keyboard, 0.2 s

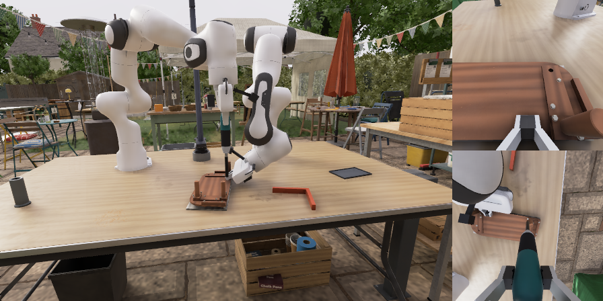R -6 93 752, 1 100 0, 8 0 -100, 31. L 0 346 916, -85 52 8, 10 1 99, 0. Camera 380, -1 25 97, 100 3 0

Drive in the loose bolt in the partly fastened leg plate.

R> x10
